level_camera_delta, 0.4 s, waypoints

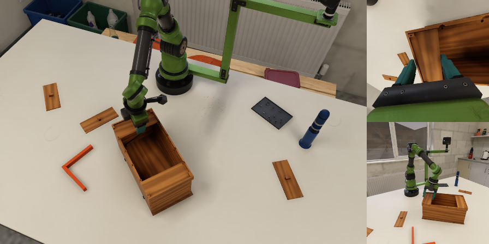R -158 855 605, -12 97 21, 47 24 -85, 64. Camera 1014, 1 82 58, 100 -1 0

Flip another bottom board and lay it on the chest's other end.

R500498500500500500499
